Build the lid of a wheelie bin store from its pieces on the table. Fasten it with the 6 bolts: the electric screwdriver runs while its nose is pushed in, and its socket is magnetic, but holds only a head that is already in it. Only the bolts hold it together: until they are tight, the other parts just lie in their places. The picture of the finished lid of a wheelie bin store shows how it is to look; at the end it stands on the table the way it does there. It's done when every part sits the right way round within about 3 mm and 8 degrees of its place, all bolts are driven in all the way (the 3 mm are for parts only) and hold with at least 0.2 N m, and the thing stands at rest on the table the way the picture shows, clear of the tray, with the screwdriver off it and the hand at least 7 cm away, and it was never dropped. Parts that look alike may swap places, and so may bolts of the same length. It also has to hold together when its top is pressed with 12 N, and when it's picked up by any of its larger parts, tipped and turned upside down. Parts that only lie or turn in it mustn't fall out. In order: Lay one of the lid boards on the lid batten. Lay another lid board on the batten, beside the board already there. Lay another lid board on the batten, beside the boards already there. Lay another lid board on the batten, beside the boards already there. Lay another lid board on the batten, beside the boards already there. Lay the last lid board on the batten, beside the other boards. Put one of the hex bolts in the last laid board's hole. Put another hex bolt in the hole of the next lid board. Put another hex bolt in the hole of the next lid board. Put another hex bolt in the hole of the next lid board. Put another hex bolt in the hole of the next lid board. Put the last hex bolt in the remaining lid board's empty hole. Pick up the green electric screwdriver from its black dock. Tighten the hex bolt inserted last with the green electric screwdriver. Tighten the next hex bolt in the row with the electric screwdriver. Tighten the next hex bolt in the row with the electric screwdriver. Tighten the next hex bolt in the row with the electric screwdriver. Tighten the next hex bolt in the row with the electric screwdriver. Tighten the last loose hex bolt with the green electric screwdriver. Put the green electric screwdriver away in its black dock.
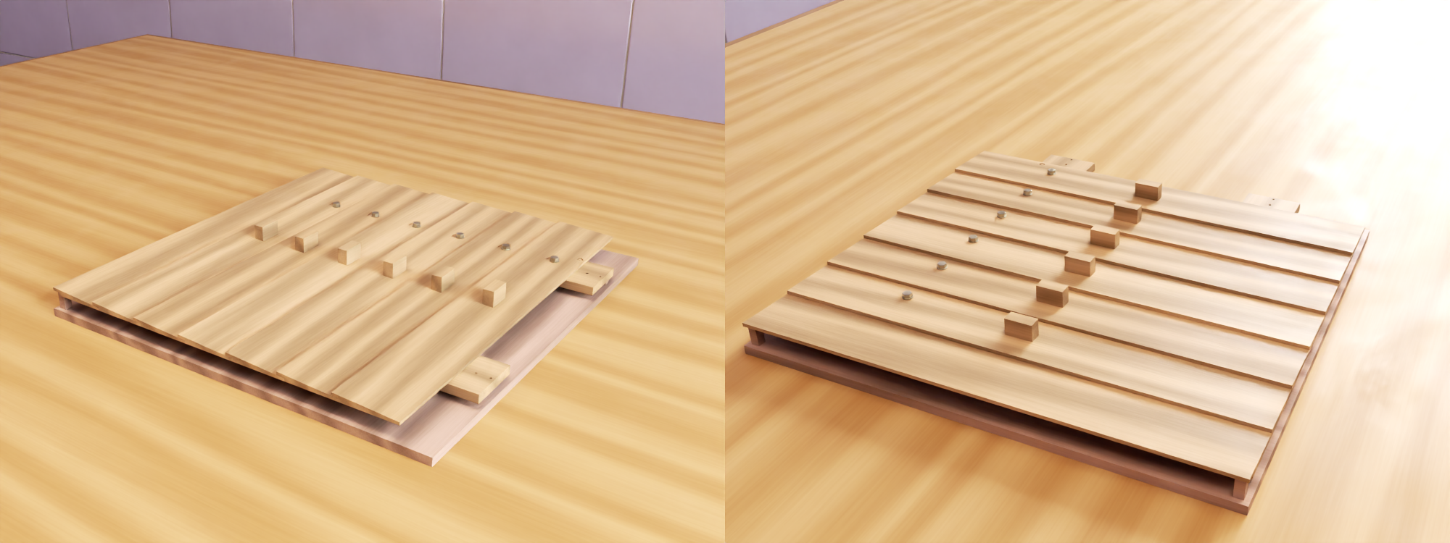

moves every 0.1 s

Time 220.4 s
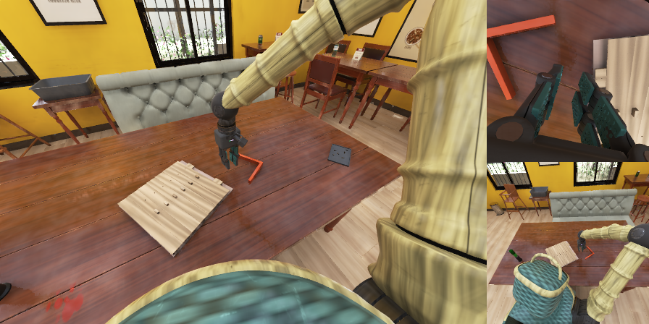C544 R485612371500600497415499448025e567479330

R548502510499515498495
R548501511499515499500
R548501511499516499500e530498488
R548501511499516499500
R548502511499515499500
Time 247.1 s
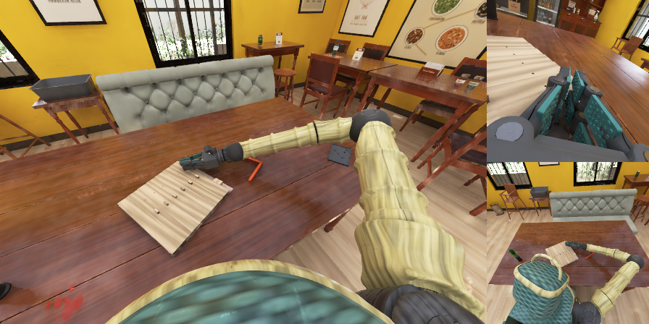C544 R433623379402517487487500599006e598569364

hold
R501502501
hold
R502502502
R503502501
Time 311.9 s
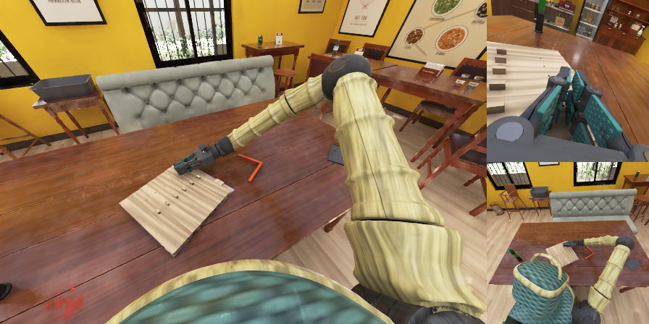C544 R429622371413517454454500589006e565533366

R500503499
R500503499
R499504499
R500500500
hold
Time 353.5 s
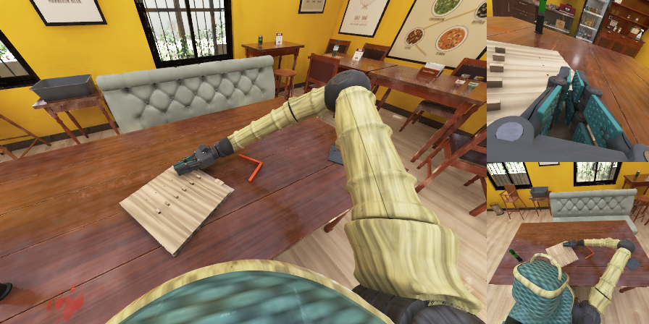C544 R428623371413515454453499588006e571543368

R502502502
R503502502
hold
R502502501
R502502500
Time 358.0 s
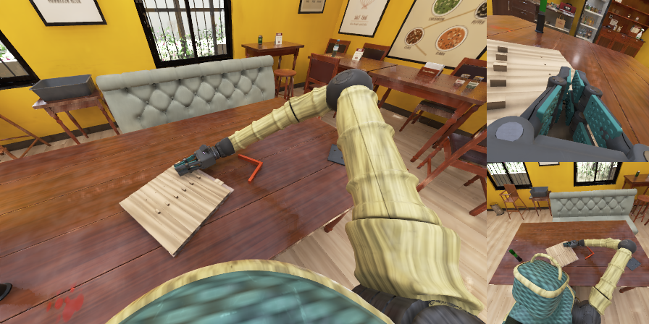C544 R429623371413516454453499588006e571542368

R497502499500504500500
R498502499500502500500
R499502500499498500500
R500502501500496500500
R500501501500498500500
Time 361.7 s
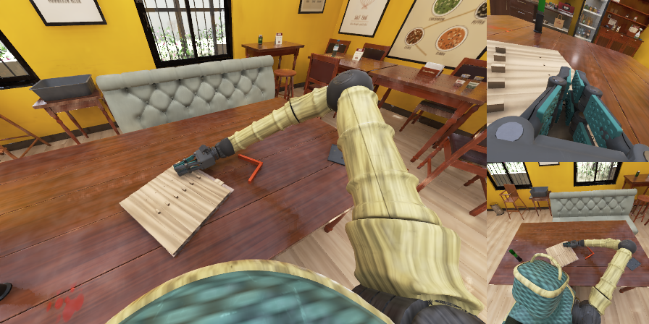C544 R429623370412516455454499589006e572543368

hold
hold
hold
hold
hold
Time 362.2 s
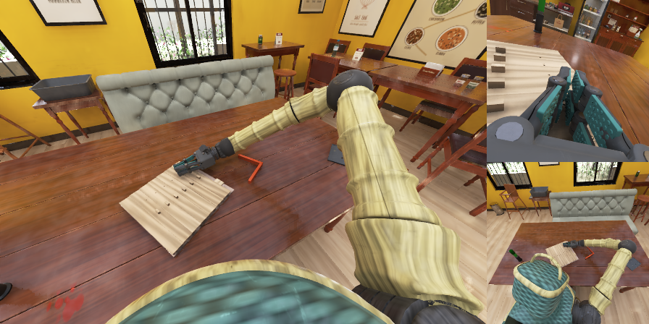C544 R429623370412516455454499589006e572543368

hold
hold
hold
hold
hold
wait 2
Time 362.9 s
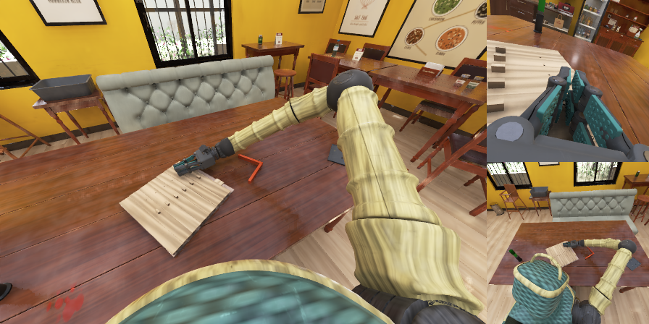C544 R429623370412516455454499589006e572543368

hold
hold
hold
hold
hold
hold
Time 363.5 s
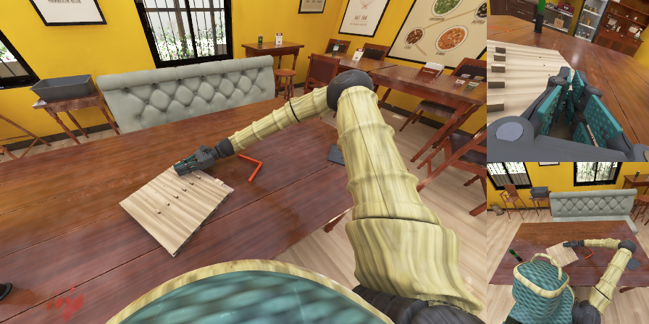C544 R429623370412516455454499589006e572543368

hold
hold
hold
hold
hold
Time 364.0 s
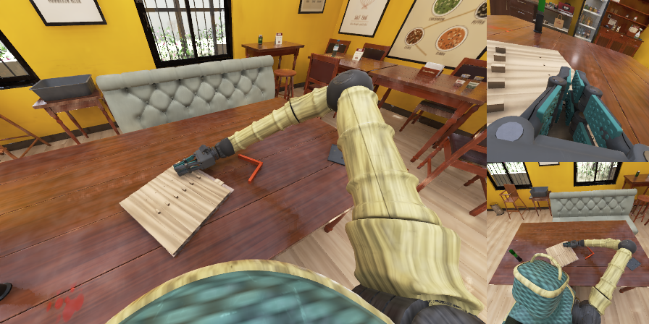C544 R429623370412516455454499589006e572543368

hold
hold
hold
hold
hold
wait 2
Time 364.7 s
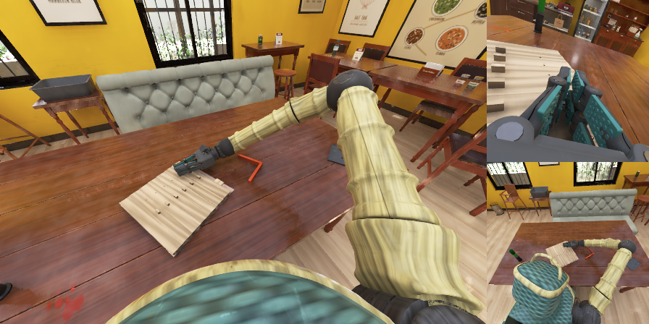C544 R429623370412516455454499589006e572543368

hold
hold
hold
hold
hold
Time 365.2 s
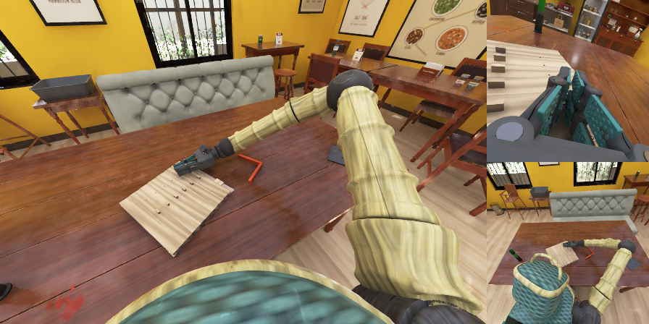C544 R429623370412516455454499589006e572543368

hold
hold
hold
hold
hold
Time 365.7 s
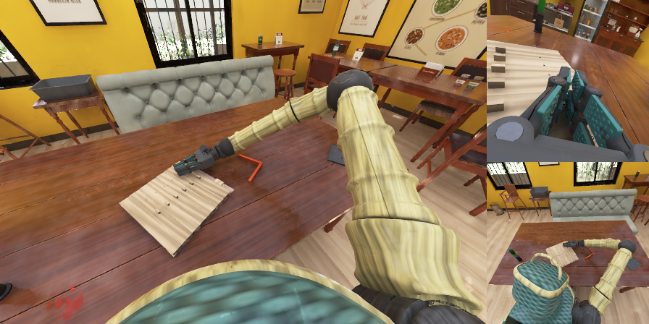C544 R429623370412516455454499589006e572543368

hold
hold
hold
hold
hold
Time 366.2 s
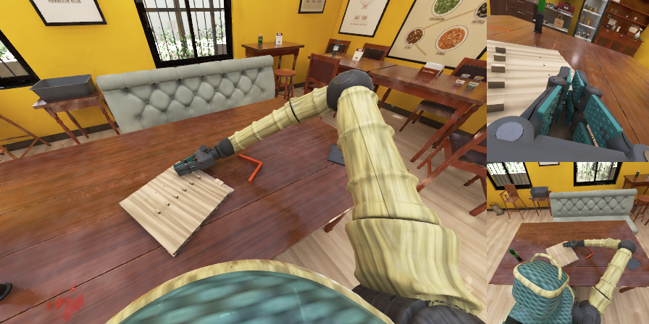C544 R429623370412516455454499589006e572543368

hold
hold
hold
hold
hold
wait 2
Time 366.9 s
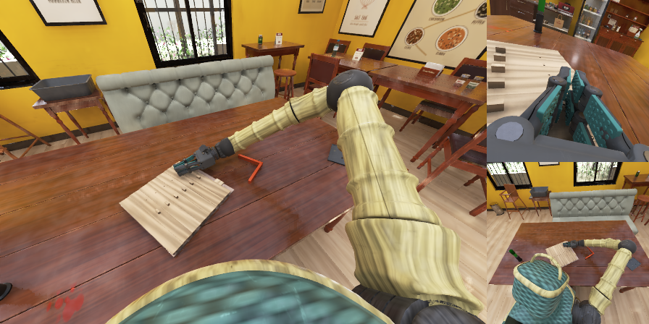C544 R429623370412516455454499589006e572543368

hold
hold
hold
hold
hold
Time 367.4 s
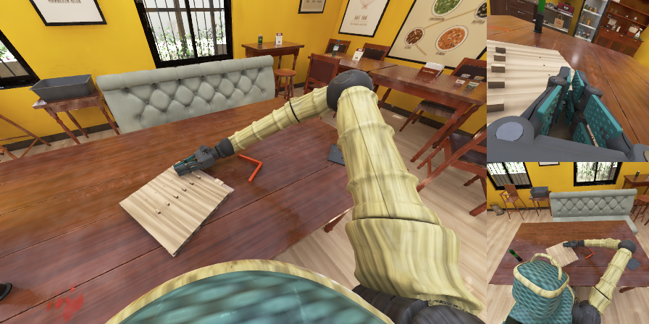C544 R429623370412516455454499589006e572543368

hold
hold
hold
hold
hold
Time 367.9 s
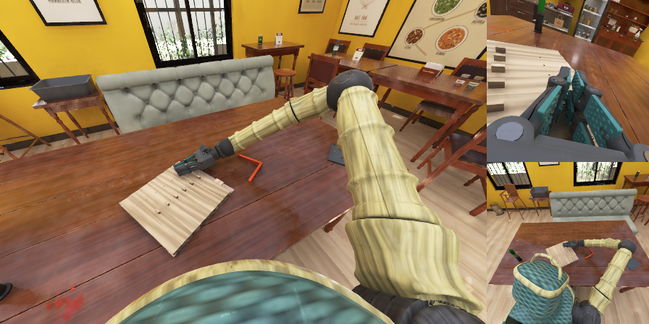C544 R429623370412516455454499589006e572543368

hold
hold
R499501499
hold
hold
hold
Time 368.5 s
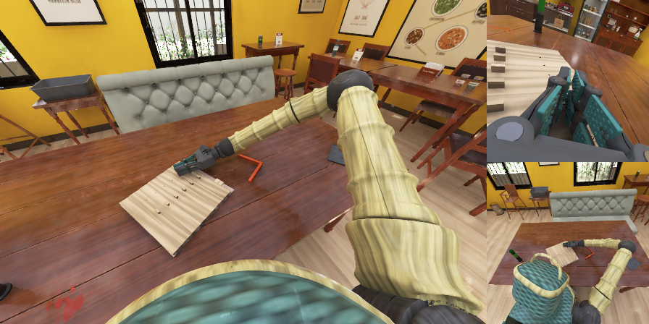C544 R429623370412516455454499589006e572543368

hold
hold
hold
hold
hold
hold
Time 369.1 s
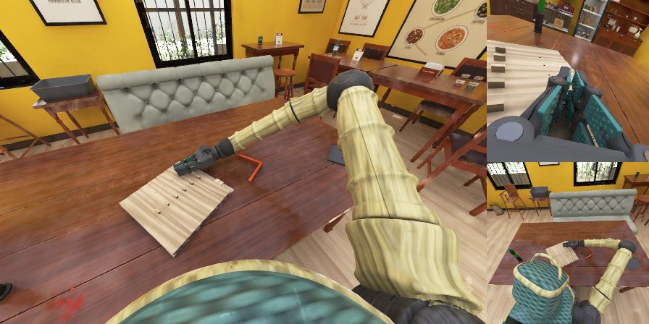C544 R429623370412516455454499589006e572543368

hold
hold
hold
hold
hold
hold
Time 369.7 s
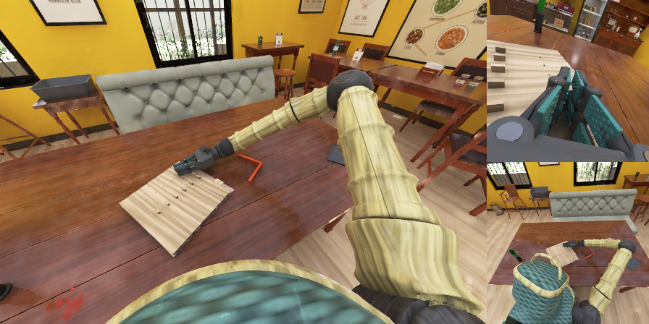C544 R429623370412516455454499589006e572543368

hold
hold
hold
hold
hold
hold
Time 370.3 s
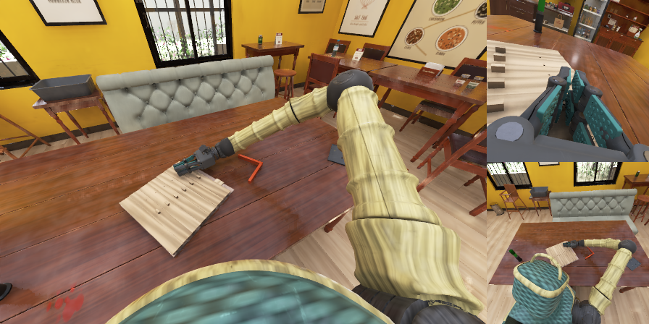C544 R429623370412516455454499589006e572543368

hold
hold
hold
hold
hold
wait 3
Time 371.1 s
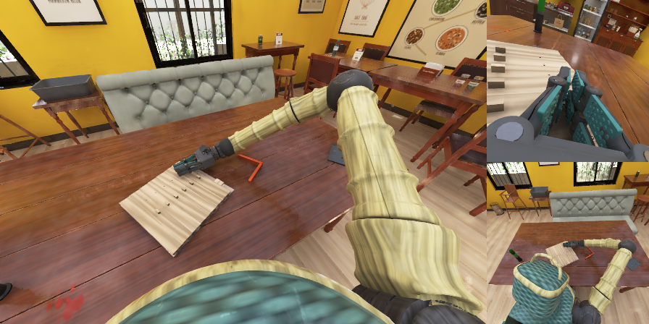C544 R429623370412516455454499589006e572543368

hold
hold
hold
hold
hold
hold
